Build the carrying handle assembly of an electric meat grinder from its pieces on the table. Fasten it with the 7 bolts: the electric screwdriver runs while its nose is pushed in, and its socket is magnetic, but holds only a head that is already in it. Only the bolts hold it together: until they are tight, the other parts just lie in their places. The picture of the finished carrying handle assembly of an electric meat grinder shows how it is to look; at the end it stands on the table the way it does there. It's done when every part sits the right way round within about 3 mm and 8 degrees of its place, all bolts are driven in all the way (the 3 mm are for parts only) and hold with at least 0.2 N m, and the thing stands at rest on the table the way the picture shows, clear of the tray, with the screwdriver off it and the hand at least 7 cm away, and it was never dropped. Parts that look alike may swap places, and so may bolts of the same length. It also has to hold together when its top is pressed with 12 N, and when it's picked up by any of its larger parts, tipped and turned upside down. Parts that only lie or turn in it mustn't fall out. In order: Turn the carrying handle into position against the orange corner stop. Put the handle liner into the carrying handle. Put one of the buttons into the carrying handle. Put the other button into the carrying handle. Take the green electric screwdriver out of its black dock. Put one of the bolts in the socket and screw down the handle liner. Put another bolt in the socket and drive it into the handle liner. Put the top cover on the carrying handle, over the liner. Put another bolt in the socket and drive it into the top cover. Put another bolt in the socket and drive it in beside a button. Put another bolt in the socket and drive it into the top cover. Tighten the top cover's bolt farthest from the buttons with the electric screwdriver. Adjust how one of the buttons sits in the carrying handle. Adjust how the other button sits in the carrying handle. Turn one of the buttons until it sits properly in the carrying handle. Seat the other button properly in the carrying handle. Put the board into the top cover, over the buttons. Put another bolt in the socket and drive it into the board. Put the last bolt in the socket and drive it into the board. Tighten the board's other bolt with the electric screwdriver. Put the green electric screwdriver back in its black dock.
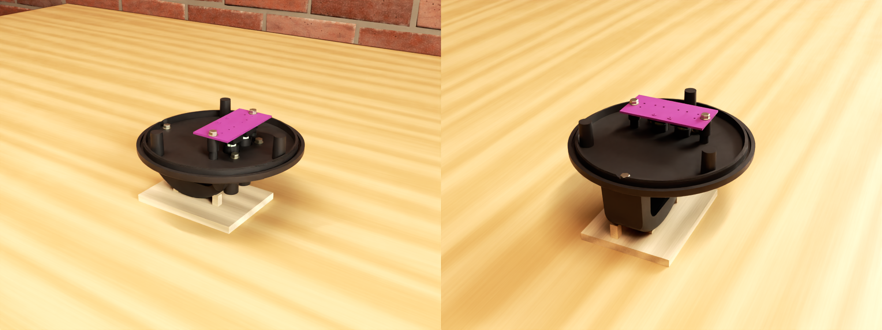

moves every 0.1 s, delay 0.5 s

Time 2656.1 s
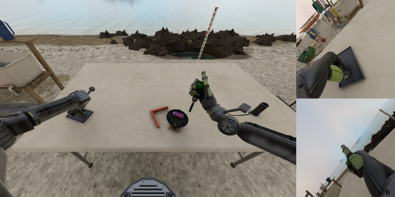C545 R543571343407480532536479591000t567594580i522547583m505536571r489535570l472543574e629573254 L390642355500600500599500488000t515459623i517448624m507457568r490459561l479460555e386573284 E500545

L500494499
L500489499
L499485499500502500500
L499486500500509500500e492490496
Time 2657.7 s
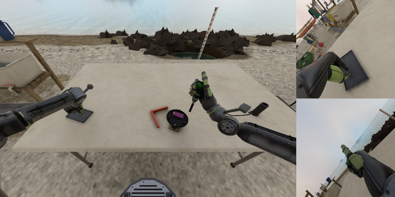C545 R543571343407480532536479591000t567594580i522547583m505536571r489535570l472543574e629574254 L389636355500600499591500459000t515462624i516444625m506457574r490460566l479461559e381568277 E500545

L499497500501526500500
L499496500501526500500
L498497499500527499500
L498497499500527499500e495492491
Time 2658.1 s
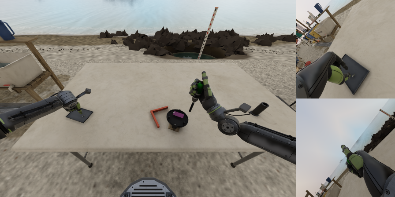C545 R543571343407480532536479591000t567594580i522547583m505536571r489535570l472543574e629573254 L388634356500600499568500427002t515466624i516441625m506457574r490460566l479461559e375565269 E500545

L498497500500526500500
L498496500500525500500
L498497500501523500500
L499498500501516500500
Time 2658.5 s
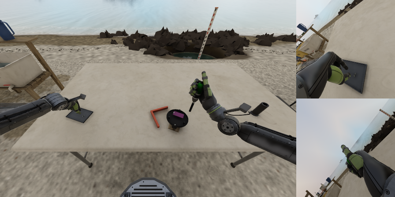C545 R543571343407480532536479591000t567594580i522547583m505536571r489535570l472543574e629573254 L387634356500600500534500406002t515466624i516441625m506457574r490460566l479461559e372563263 E500545

hold
L500499499500502500500
hold
hold
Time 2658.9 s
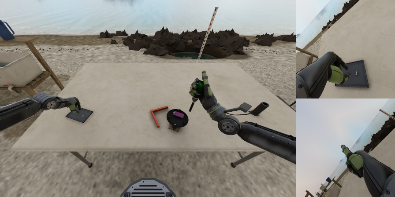C545 R543570343407480532536479591000t567594580i522547583m505536571r489535570l472543574e629573254 L387632356500600500498500400002t515466624i516441625m506457574r490460566l479461559e371561261 E500545

hold
hold
hold
L501498499
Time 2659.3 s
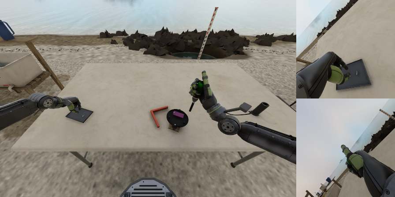C545 R543570343407480532536479591000t567594580i522547583m505536571r489535570l472543574e629573254 L386632356500600500492500400002t515466624i516441625m506457574r490460566l479461559e371561261 E500545

hold
hold
hold
L500499499
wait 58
Lt500507502i499491502
Lt499522503i498475503
Lt500533501i499462500
Lt501535498i500466497
Lt501527496i501478496
hold
hold
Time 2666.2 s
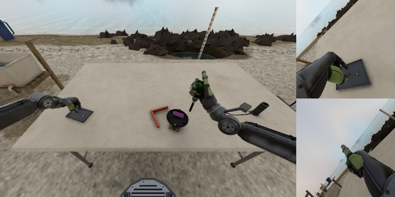C545 R543570343407480532536479591000t567594580i522547583m505536571r489535570l472543574e629573254 L386632356500600500492500400015t515474626i515430628m506457574r490460566l479461559e371561261 E500545

hold
hold
Lt500498501i500502501
L500497499t500489501i500512501
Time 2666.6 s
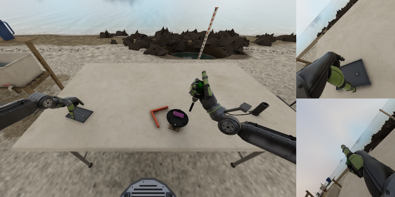C545 R543570343407480532536479591000t567594580i522547583m505536571r489535570l472543574e629573254 L386632356500600500492500400068t515510624i515397625m506457574r490460566l479461559e371561261 E500545

L500496499500498500500t500489501
L501495499500494500500t500487501i500511496
L502496499500491500500i500510488
L502498498500486499500i500512483
L503500498500481499500t500499497i501510486
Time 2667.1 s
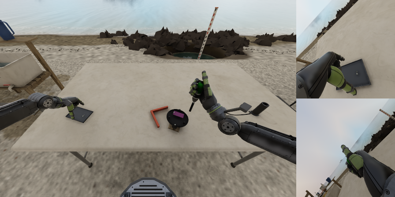C545 R543570343407480532536479591000t567594580i522547583m505536571r489535570l472543574e629573254 L386632356500600500492500400066t515510624i516401626m506457574r490460566l479461559e371561261 E500545

L503502497500478499500t500496493i501510493
L504503497501477499500t500490486i501510499
L503504498501477499500t500489484i501512500
L503504498501477499500t500490488i501512500
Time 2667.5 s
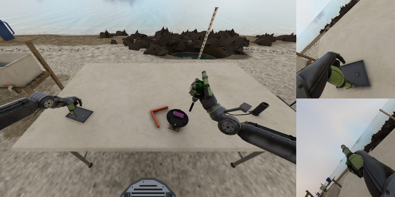C545 R543570343407480532536479591000t567594580i522547583m505536571r489535570l472543574e629573254 L387631356501600500505500400043t515496625i516419614m506457574r490460566l479461559e371560261 E500545

L503504498501477499500t501491494i501505500
L503504498501477499500t501490498i500505500e506503512
L503504498500478499500t501489499i500503500
L502504498500477499500t501490500
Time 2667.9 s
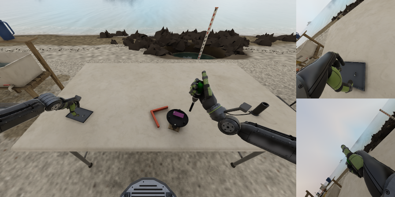C545 R543570343407480532536479591000t567594580i522547583m505536571r489535570l472543574e629573254 L388633355502600501538500407027t516486612i517432608m506457574r490460566l479461559e372562262 E500545

L503506497501477499500
L504505498501478499500t500499498i501505497m500500499r500500499l500500499
L503506498501481499500t501495496i502510494m500500497r500500497l500500497
L502507498501485500500t501492495i502512493m500500497l501500497
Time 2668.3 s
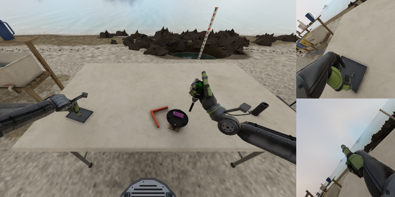C545 R543571343407480532536479591000t567594580i522547583m505536571r489535570l472543574e629573254 L389635355503600503567500425011t517474607i518439608m506457574r490460566l479461559e374564267 E500545

L502506498500491500500t501493497i501506497m500500497r500500497
L501504499500495500500t499501502i498491505m500500502r500500502l500500502
L500502499t499503503m500500502r500500502l500500502
L500501499t499503503m500500502
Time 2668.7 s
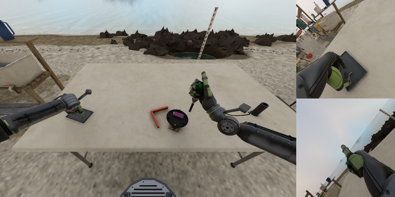C545 R543571343407480532536479591000t567594580i522547583m505536571r489535570l472543574e629574254 L390639354504600506587500450002t517468605i519445605m506457572r490460565l478461558e378568273 E500545

Lm500500502r500500502l500500502
hold
Lr500500501l500500501
Lm500499501
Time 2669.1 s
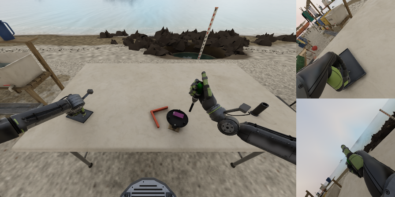C545 R543571343407480532536479591000t567594580i522547583m505536571r489535570l472543574e629574254 L391641354503600506591500459000t517464604i519443607m506457572r490460564l479461558e379570275 E500545

L500502499
L500507500
L500511500
L500511499
L500509499
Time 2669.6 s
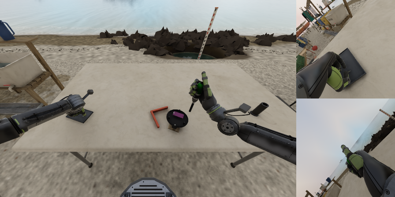C545 R543571343407480532536479591000t567594580i522547583m505536571r489535570l472543574e629574254 L391641354503600506591500459002t517466606i518440608m506457574r490460566l479461560e379570275 E500545

L500507499e502500503
L500504499
L500502499
hold
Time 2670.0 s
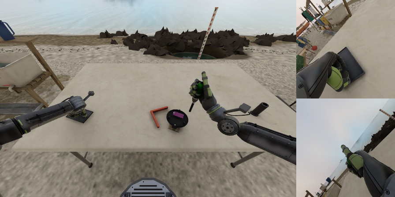C545 R543571343407480532536479591000t567594580i522547583m505536571r489535570l472543574e629574254 L391646354503600506591500459003t517466606i518440608m506456575r490460566l479461560e380572275 E500545

Lt501500501i500500501
hold
hold
hold
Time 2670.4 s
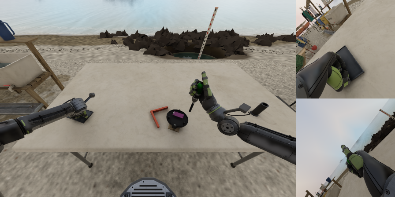C545 R544571343407480532536479591000t567594580i522547583m505536571r489535570l472543574e629574254 L391648354503600507591500459002t517466606i518440607m506456575r490460566l479461560e381572276 E500545

hold
hold
Lt500501501
Li499499502
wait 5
L500501499
hold
Li499498501
Lt500501501
hold
hold
hold
Lt500499500i500501500
Lt501497498i501504498m500500498r500500498l500500499
Lt501494497i501506497m500500497r500500497l501500497
Lm500500497r500500497
L501499498m500500497r500500497l501499497
Lt500498500i500502500m500500497r500500497l501500497
Lm500500497r500500497
Lt500497499i501503499m500500497r500500497l500500498
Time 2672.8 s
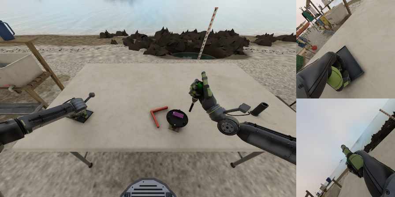C545 R543571343407480532536479591000t567594580i522547583m505536571r489535570l472543574e629574254 L390648355503600506591500459000t518464606i519443607m506456573r490460565l479461559e381572276 E500545

Lt500496499i501504499m500500497r500499497l500500498
Lm500500497l500500498
Lm500500497r500499498l500499498
Lt500495498i500505498m500500497r500499498
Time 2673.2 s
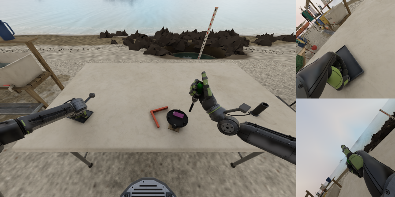C545 R543571343407480532536479591000t567594580i522547583m505536571r489535570l472543574e629574254 L391648354503600506591500459000t518460604i519446606m507456569r490460561l479460555e381572276 E500545

Lm500499498
L500499499r499499499l500499499
L500498499m500499499r499499499
L499496499
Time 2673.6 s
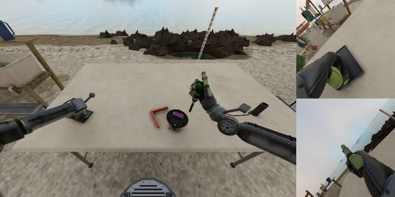C545 R543571343407480532536479591000t567594580i522547583m505536571r489535570l472543574e629574254 L391648354503600506591500459000t518460605i520446607m507456566r490459558l479460553e381572276 E500545

L499493499r500499499
L500491499500496500500
L500491500500491500500
L501493500500482500500
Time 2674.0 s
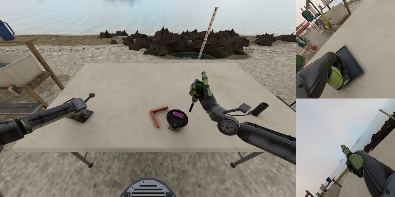C545 R543571343407480532536479591000t567594580i522547583m505536571r489535570l472543574e629574254 L391648354503600506591500459000t518460605i519447607m507455563r490458556l479459551e380572276 E500545

L501496499500471500500
L501498499500464500500
L501499499500461500500e525508527
L501499499500461500500
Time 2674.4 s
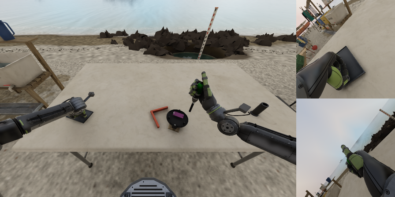C545 R543571343407480532536479591000t567594580i522547583m505536571r489535570l472543574e629574254 L391645354503600506593500462000t518460605i519447607m507455563r490457556l478459551e381572276 E500545

L500499499500461501500
L500500499500463500500
L501502499500467500500
L501503499499477500500
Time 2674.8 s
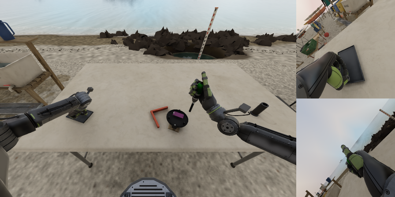C545 R543571343407480532536479591000t567594580i522547583m505536571r489535570l472543574e629574254 L391644354500600507600499506000t518460605i519447607m507455563r490457556l478459551e389575286 E500545

L500505499499489501500i501505497
L500505499
L500504499501499500500
L500502499
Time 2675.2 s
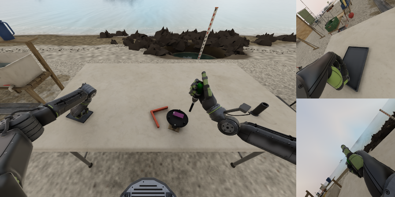C545 R543571343407480532536479591000t567594580i522547583m505536571r489535570l472543574e629573254 L391644354496600506581499559000t518460605i519447607m507455563r490457556l478459551e400578295 E500545

hold
hold
hold
hold
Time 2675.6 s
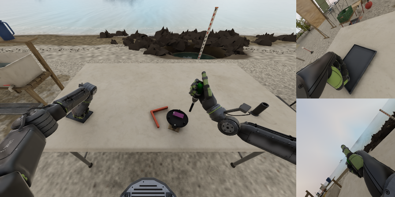C545 R543571343407480532536479591000t567594580i522547583m505536571r489535570l472543574e629573254 L391646354495600504570501571000t518460605i519447607m507455563r490457556l478459551e404579297 E500545

Lt501496498i501504497
Lt500498499i500502499
Lt500501500i500499500
Lt500503500i500497500
Lt500505500i499495500
Lm500501502r500501502l500501501
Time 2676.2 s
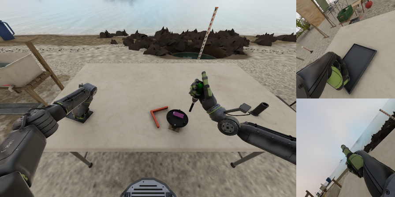C545 R543571343407480532536479591000t567594580i522547583m505536571r489535570l472543574e629573254 L391647354495600505570500571000t518460605i519447607m507455563r490457556l478459551e404580297 E500545

Li500497501m500501506r500501504l500501503
Lt500502501m500502507r500503504l500501503
Li500499500m500501507r500501505l501501506
Lm500500506l500500504
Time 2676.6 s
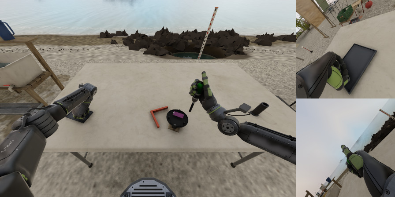C545 R543571343407480532536479591000t567594580i522547583m505536571r489535570l472543574e629573254 L391647354495600505570500571000t518462605i519444607m507455563r490457556l478459551e404580297 E500545

Lr500500503l500500503
Lr500500502l500500502
Lr500500502
Lr500500502
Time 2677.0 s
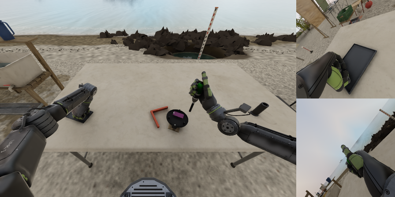C545 R543571343407480532536479591000t567594580i522547583m505536571r489535570l472543574e629573254 L391647354495600505570500571001t518465606i519441608m507457570r490460560l478460555e404580297 E500545

Lr500500502
Ll501501501
L500497499
L500495499
L499493499500503500500
L499492499500507500500
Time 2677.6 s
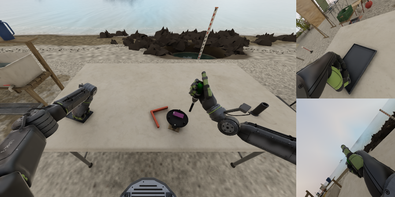C545 R543571343407480532536479591000t567594580i522547583m505536571r489535570l472543574e629573254 L391647354495600505570500571002t518466606i518441608m507457574r490460565l478460559e404580297 E500545

L499492499500515500500
L499494500501522500500e480492488
L498496500501527501500
L498495500501530501500
L499496500501531500500
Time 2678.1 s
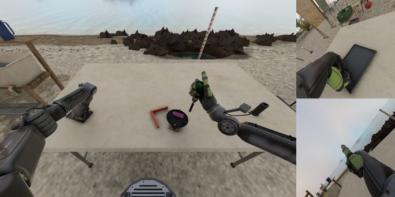C545 R543571343407480532536479591000t567594580i522547583m505536571r489535570l472543574e629573254 L391645354495600505573500569002t518466606i518441608m507457574r490460566l479461560e402579296 E500545

L499496500501531499500
L499496500501530500500
L499496500502530500500
L499496500502531499500e480489478
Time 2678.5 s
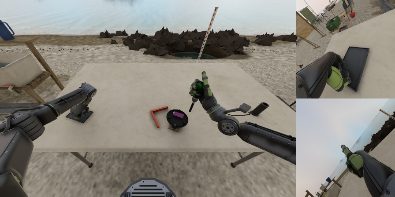C545 R543571343407480532536479591000t567594580i522547583m505536571r489535570l472543574e629573254 L390643355496600507591500540002t518466606i518441608m507457574r490460566l479461560e393576289 E500545

L498495500501531499500
L498495500501530500500
L498496500501530499500
L498496501501531499500
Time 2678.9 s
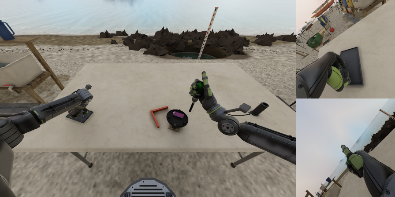C545 R543571343407480532536479591000t567594580i522547583m505536571r489535570l472543574e629573254 L390642355500600509600500496002t518466606i518441608m507456574r490460566l479461560e384573280 E500545

L498496501502531499500
L499496500501530499500
L498496500501530499500
L498496501501531498500e494490490
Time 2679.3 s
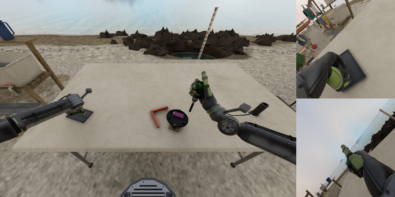C545 R543571343407480532536479591000t567594580i522547583m505536571r489535570l472543574e629574254 L390640355505599509587500451002t518466606i518441608m507456574r490460566l479461560e377568271 E500545

L499497501500531498500
L499496502501529499500
L499496501501526499500
L498496501500525499500
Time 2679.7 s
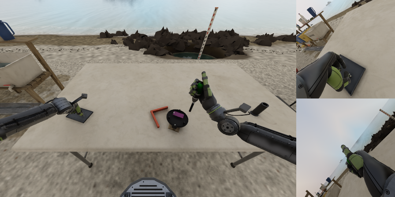C545 R543571343407480532536479591000t567594580i522547583m505536571r489535570l472543574e629574254 L389639356510599507557500418002t518466606i518441608m507456574r490460566l479461560e373565263 E500545

L499496501500526499500
L500496501500526499500
L500496501500528499500
L501496501500530499500
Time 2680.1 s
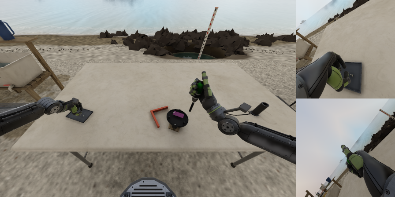C545 R543571343407480532536479591000t567594580i522547583m505536571r489535570l472543574e629573254 L389638357514599502516499401002t518466606i518441608m507456574r490460566l479461560e372562262 E500545

L500498501500529499500
L500500501500526499500
L501502500500518499500
L501503499501510500500
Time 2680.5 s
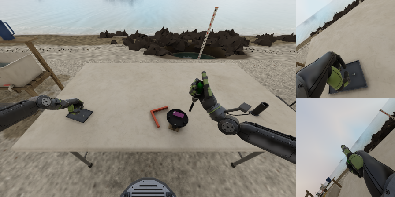C545 R543571343407480532536479591000t567594580i522547583m505536571r489535570l472543574e629573254 L388636357516599496479499402002t518466606i518441608m507456574r490460566l479461560e374565266 E500545

L500503499501505500500
hold
hold
hold
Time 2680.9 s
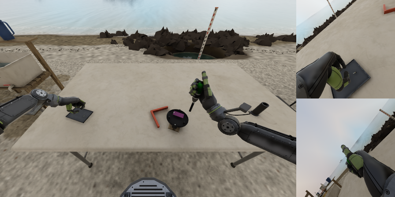C545 R543571343407480532536479591000t567594580i522547583m505536571r489535570l472543574e630573254 L388636358515598490442500418002t518466606i518441608m507456574r490460566l479461560e380570275 E500545

hold
hold
hold
hold
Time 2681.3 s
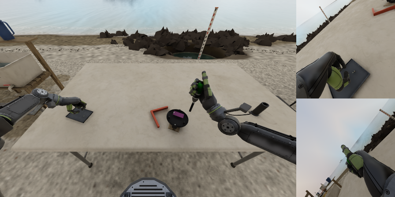C545 R543571343407480532536479591000t567594580i522547583m505536571r489535570l472543574e629573254 L388638358514598489437501422002t518466606i518441608m507456574r490460566l479461560e381571276 E500545

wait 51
L501499498500499500500
L502503496500495501500
L503508493500491501500
L504512491500488500500
L505514491500487500500e492497486
L504512494500491500500
L503509498500496500500
L502508499
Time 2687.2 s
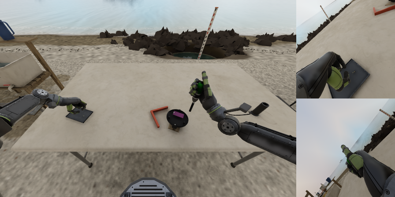C545 R543571343407480532536479591000t567594580i522547583m505536571r489535570l472543574e629573254 L389639357514599490441500419002t518466606i518441608m507456574r490460566l479461560e379571273 E500545

L501505500
L500502500
L500501499
hold
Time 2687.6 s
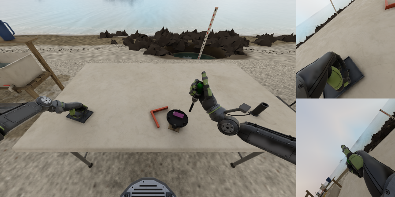C545 R544571343407480532536479591000t567594580i522547583m505536571r489535570l472543574e629574254 L390645355515598492454500411002t518466606i518441608m507456574r490460566l479461560e377571269 E500545

L500501499
hold
Li499500501
Lt499501501
